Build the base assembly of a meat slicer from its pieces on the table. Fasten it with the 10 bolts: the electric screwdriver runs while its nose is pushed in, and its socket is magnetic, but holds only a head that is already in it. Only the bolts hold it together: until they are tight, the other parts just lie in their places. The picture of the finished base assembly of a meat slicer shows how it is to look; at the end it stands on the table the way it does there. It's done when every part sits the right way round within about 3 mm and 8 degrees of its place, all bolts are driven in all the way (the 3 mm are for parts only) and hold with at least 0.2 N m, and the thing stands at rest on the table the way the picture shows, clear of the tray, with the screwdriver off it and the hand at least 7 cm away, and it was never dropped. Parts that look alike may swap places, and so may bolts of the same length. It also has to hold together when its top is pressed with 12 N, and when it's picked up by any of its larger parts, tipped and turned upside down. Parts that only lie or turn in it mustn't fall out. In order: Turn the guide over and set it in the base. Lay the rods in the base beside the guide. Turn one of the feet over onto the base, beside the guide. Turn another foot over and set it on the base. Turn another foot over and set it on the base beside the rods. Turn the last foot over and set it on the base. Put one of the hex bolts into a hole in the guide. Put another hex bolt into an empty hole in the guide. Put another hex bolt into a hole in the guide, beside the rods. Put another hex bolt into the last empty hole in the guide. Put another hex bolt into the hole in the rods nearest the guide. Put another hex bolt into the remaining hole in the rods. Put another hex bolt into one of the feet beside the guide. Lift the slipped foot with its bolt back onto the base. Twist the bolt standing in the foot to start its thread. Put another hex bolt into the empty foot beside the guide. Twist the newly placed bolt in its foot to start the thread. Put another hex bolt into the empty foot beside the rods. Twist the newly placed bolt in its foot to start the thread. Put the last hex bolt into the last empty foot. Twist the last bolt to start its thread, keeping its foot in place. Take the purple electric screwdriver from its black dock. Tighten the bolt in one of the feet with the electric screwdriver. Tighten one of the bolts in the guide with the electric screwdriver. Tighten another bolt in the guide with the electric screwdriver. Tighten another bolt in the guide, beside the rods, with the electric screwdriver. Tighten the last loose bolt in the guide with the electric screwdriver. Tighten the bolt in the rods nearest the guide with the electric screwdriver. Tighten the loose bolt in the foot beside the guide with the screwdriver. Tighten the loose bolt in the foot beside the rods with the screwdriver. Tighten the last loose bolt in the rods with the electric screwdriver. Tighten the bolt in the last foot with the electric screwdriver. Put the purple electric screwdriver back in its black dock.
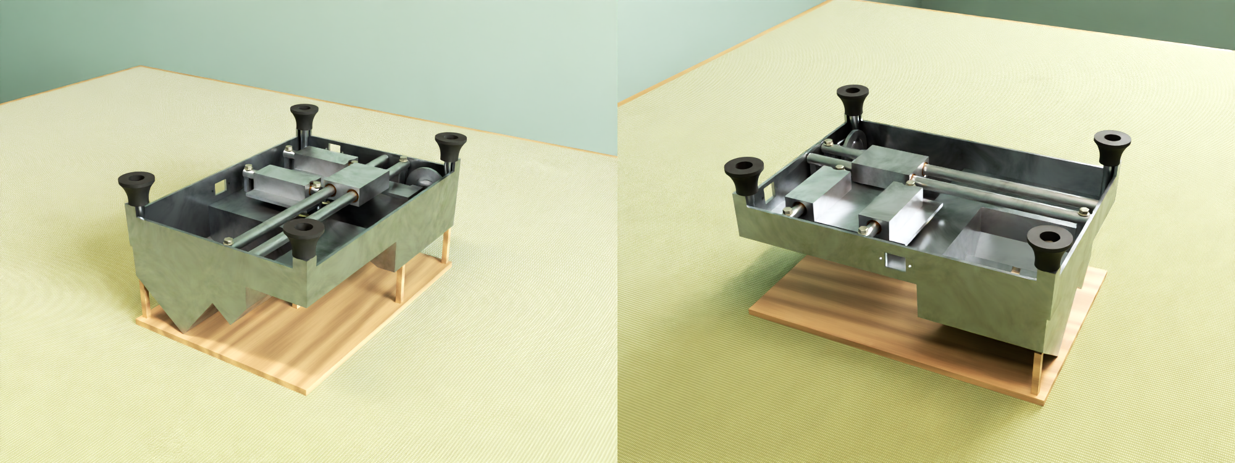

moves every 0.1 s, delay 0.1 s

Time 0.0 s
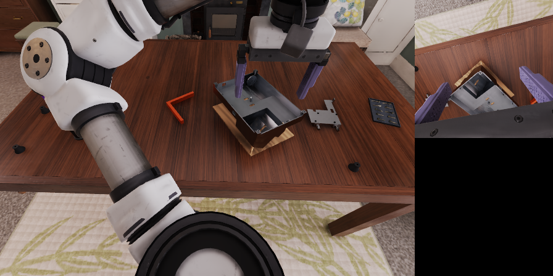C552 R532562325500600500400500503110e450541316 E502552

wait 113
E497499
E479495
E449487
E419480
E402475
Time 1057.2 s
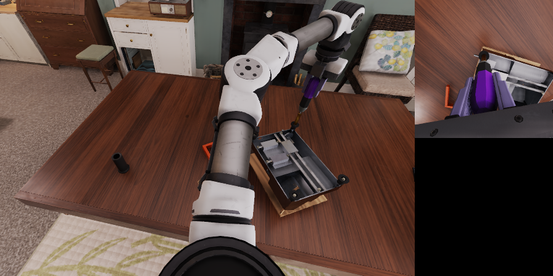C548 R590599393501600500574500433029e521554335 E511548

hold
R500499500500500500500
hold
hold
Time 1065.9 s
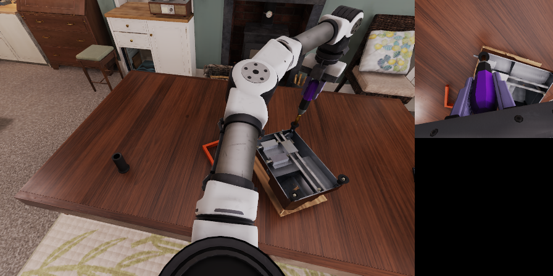C548 R590601394500600499575500433029e523555335 E511548

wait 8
E495500
E474500
E443500
E409500
E384500
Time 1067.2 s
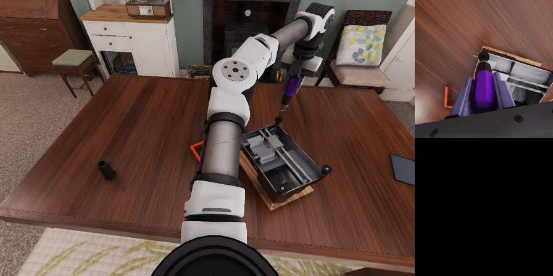C548 R558601408500600499586500449029e503555337 E500548

E374500
E381500
E406500
R500506501501500500500 E441500
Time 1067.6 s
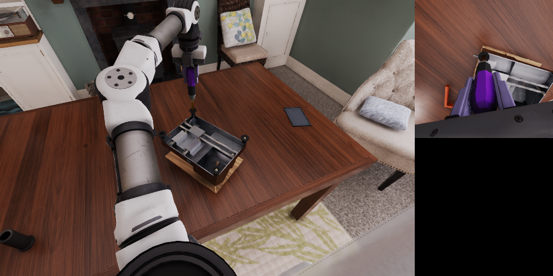C548 R466601413500600499600500497029e452555325 E471548

hold
R500505501
hold
hold
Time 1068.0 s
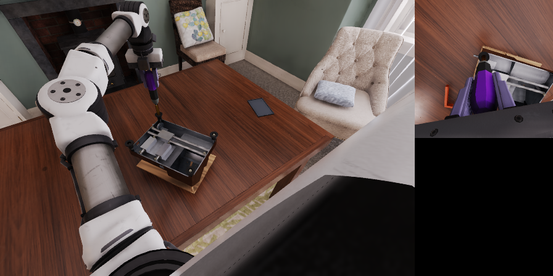C548 R448601409500600500600500507029e442555319 E465548

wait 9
R499504501
R499502501
R499498501
R500493500
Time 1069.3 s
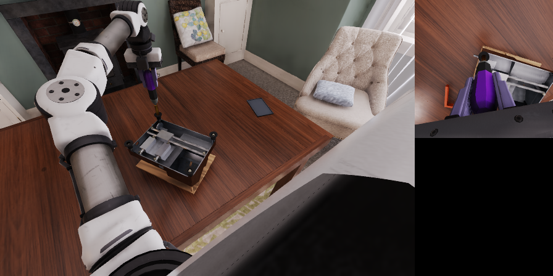C548 R448600408500600500600500507029e442555319 E465548

R501489499
R504483498
R512485493502500500500
R522491487
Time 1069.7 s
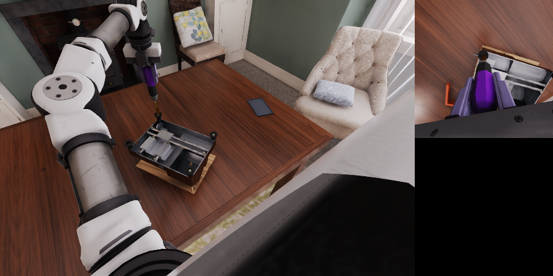C548 R450596407500600501600500507029e441552317 E465548

R529496480502500500500
R536499476502500500500
R540500474503500500500
R541501473503500500500
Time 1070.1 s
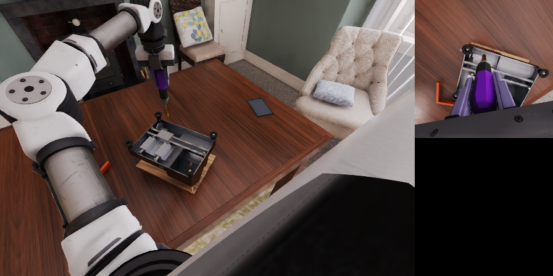C548 R467595396499600506600500507029e435548310 E465548

R540501473503500500500
R541500474503500499500
R541500473502500499500
R542500473502500500500e499500499
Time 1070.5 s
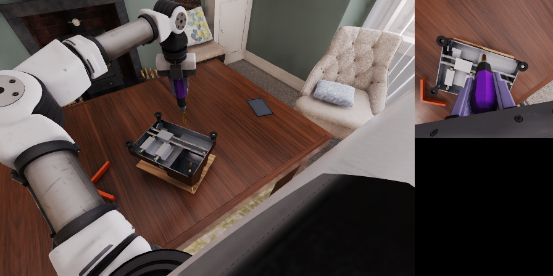C548 R482596386500600509600500507029e432545306 E465548

R541500473503500500500e499508503
R540501473503500500500
R538501475503500500500
R535499478
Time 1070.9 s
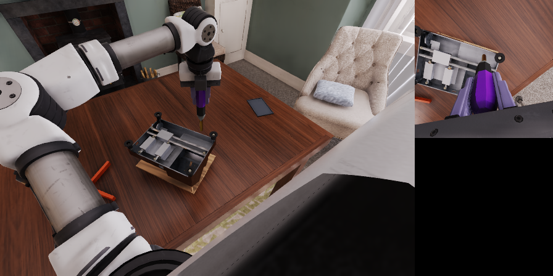C548 R499596375499599514600500507029e433546307 E465548

R526499484501500500500
R515499491501500500500
R507499496
hold
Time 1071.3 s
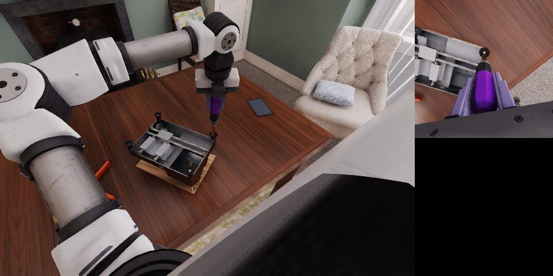C548 R507596370499599516600500507029e435544308 E465548

hold
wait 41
R500499500
R500501502
R500502504
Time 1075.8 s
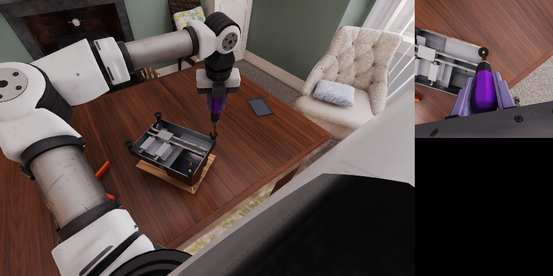C548 R507597371499599515600500507029e435544309 E465548

R500503506
R500503505
R500503503
R500502501
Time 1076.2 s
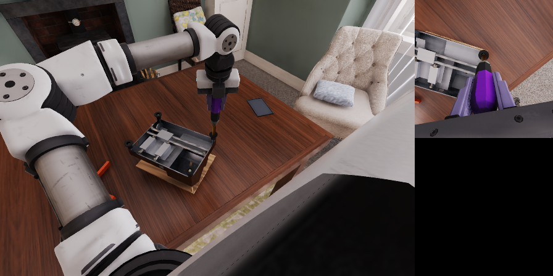C548 R507598373499599515600500507029e436545310 E465548

R500501501
R500502501
R500502502
R500500503
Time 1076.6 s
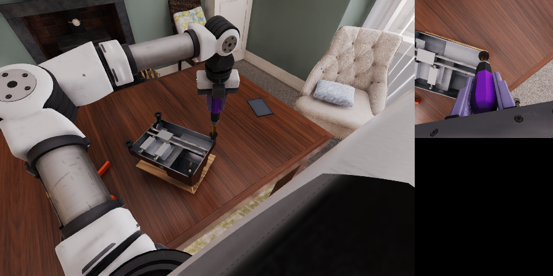C548 R507599373499599515600500507029e436545310 E465548

R499501504
R500501504
R500501506498500499500
R499501509496500499500
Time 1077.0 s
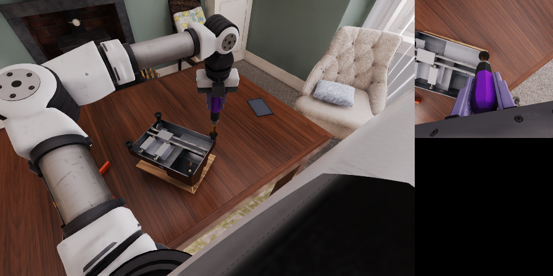C548 R507598375499599511600500507029e437546311 E465548

R499501510494500499500
R500501510494500499500
R500501508494500500500
R500499506495500500500
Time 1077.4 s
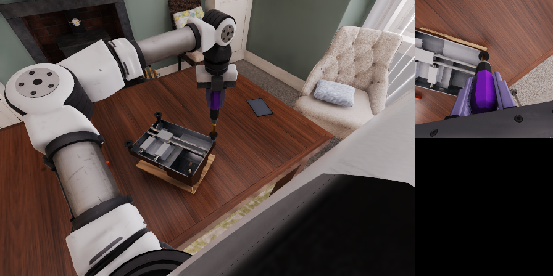C548 R507599378500600502600500507029e441548315 E465548

hold
hold
hold
hold
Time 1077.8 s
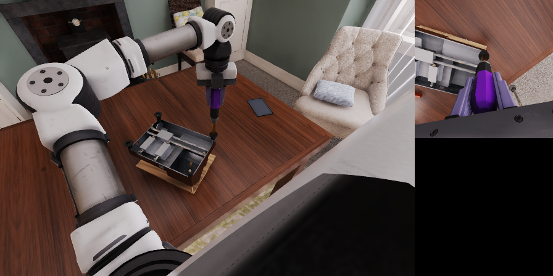C548 R507599379500600500600500507029e442548316 E465548

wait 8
R500500501
R499501500
R499502500
R500503500
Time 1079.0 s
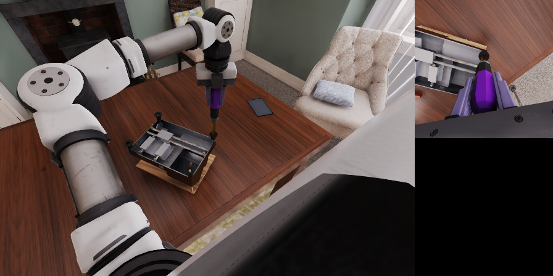C548 R507599379500600500600500507029e442548316 E465548

hold
R500504500
hold
R499504500
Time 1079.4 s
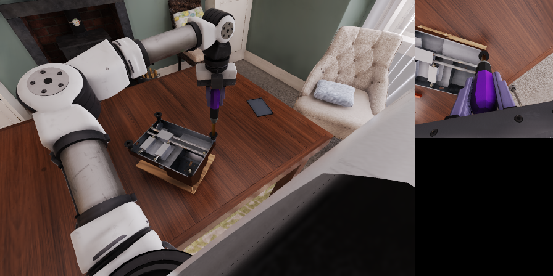C548 R507599379500600500600500507029e442548316 E465548

hold
R500504500
hold
R500504500
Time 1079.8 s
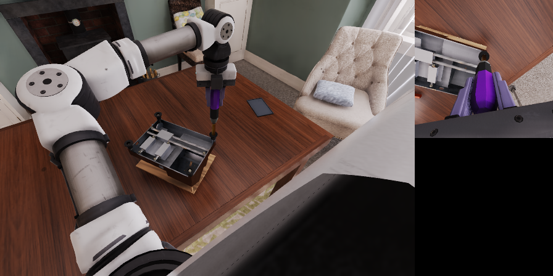C548 R507600379500600500600500507029e442548316 E465548

hold
R500504501
hold
R500504500
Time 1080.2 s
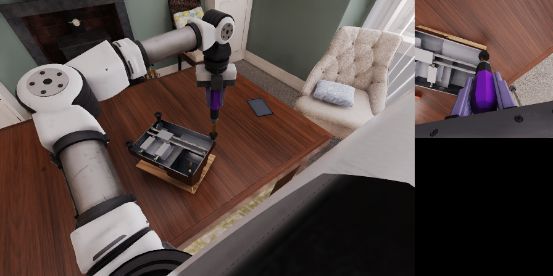C548 R507600379500600500600500507029e442549316 E465548

R500504500
hold
hold
R500504500
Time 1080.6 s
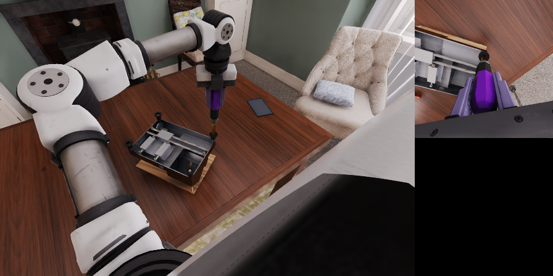C548 R507600379500600500600500507029e442549316 E465548

hold
R500505500
hold
hold
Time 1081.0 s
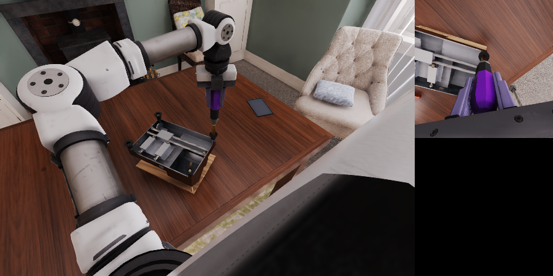C548 R507600379500600500600500507029e442549316 E465548

hold
R500505501
hold
hold
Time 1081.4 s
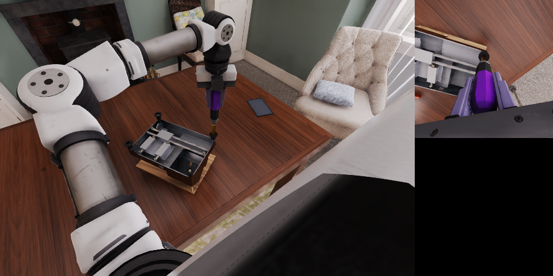C548 R507601379500600500600500507029e442549317 E465548

hold
hold
R500505500
hold
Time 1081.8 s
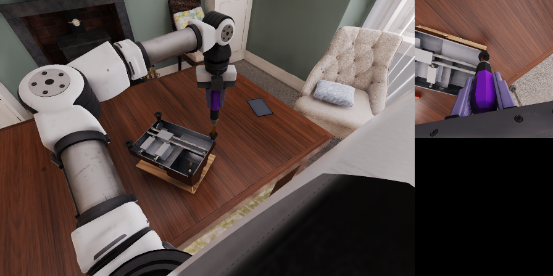C548 R507601379500600500600500507029e442549317 E465548

hold
hold
hold
hold
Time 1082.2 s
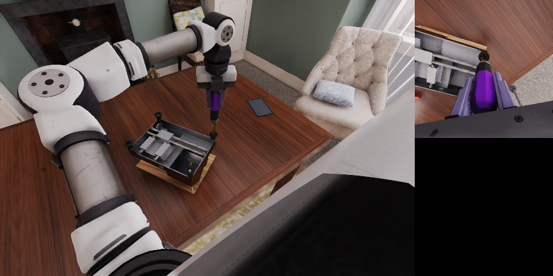C548 R507601379500600500600500507029e442549317 E465548

hold
R500505500
hold
hold
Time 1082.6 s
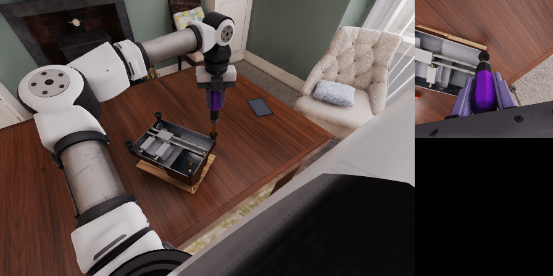C548 R507601379500600500600500507029e442549317 E465548

hold
hold
hold
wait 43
R500502500
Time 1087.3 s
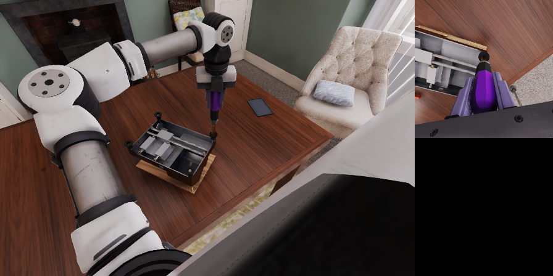C548 R507601379500600500600500507029e442549317 E465548

R501499500
R501495500
R501491500
R500486498
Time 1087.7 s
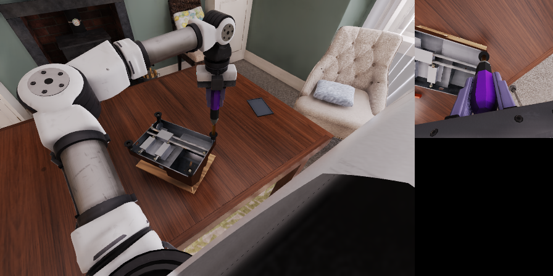C548 R507599379500600500600500507029e442548316 E465548

R498485492502500499500
R494491484503500500500
R490499474504500500500
R487505466506500500500e470499474
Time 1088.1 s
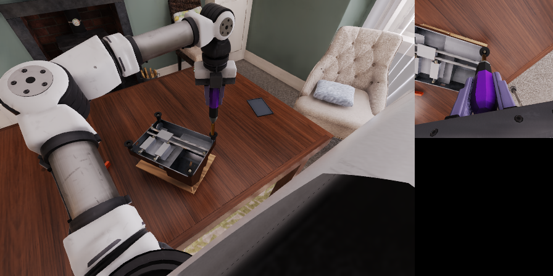C548 R504596370500600506600499507029e437545311 E465548

R486510462507500501500
R487514464506500501500
R490514471505500500500
R494509481503500500500
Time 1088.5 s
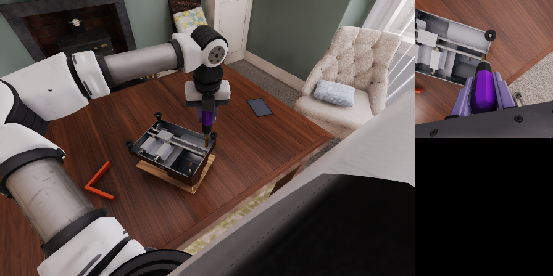C548 R500602358499599514600500507029e425546299 E465548

R497505489
R499502496500500500500
hold
R500499500
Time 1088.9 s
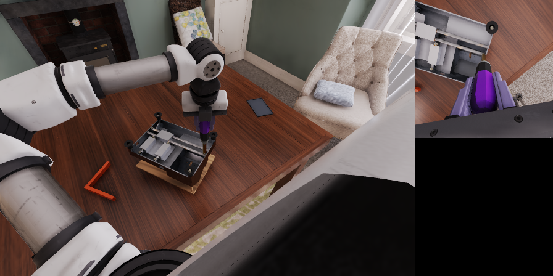C548 R499603355499599515600500507029e423546297 E465548

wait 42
R500500500
R500502500
R500504500
R500504500
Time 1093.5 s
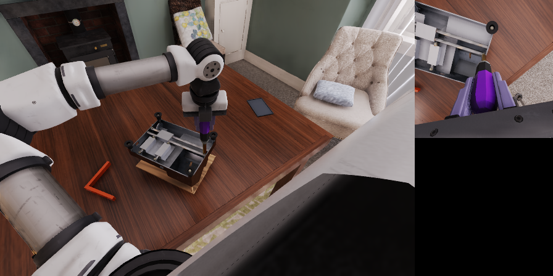C548 R499604355499599515600500507029e423547297 E465548

R499503501
R499502501
R499501501
R500501502
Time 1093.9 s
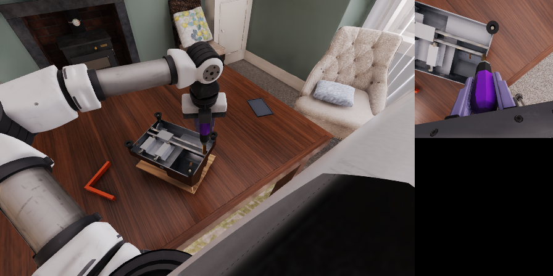C548 R498605356499599515600500507029e423547297 E465548

R500501503
R500502503
R500501504
R500501506499500499500
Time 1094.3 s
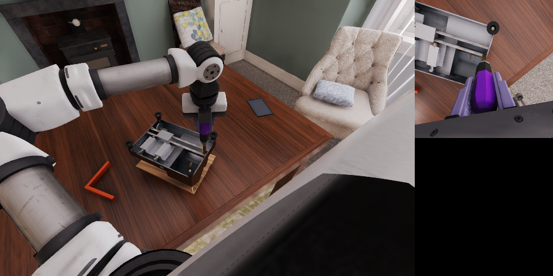C548 R498605356499599514600500507029e424547298 E465548

R500501507498500499500
R500501506497500499500
R500501506497500499500
R500501506497500499500
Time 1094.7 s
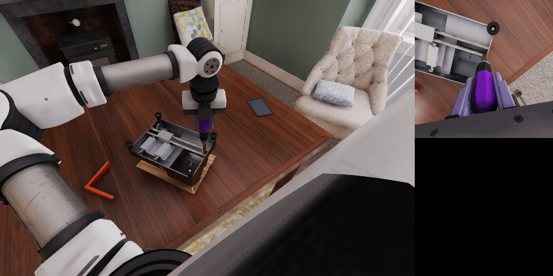C548 R498605358499600509600500507029e426548301 E465548

R500501506497500499500
R500501506497500500500
R500501505496500500500
R500502505496500499500
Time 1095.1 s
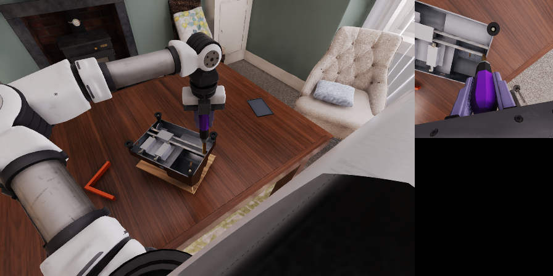C548 R498605361499600503600500507029e428549304 E465548

R500503503
R500503501
R500504500
hold
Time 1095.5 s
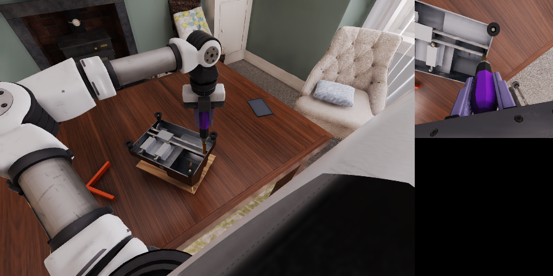C548 R498605362500600500600500507029e428549305 E465548

R499504500
R499505500
hold
R500504501
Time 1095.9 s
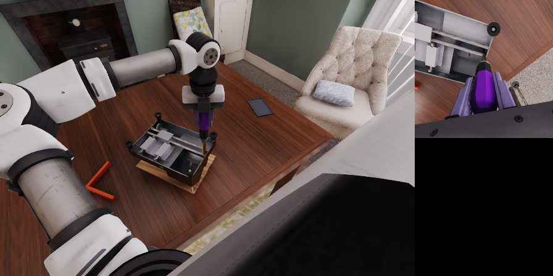C548 R498606362500600500600500507029e428550304 E465548

R500504501
R500504501
R500504501500500500500
hold
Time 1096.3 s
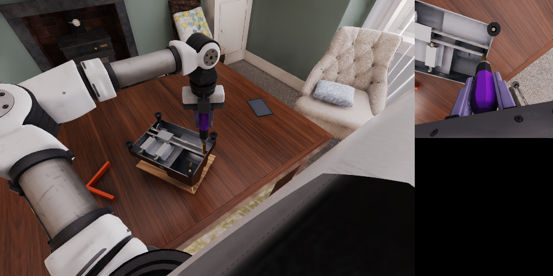C548 R498607362500600500600500507029e428550305 E465548

hold
hold
R500504500
hold
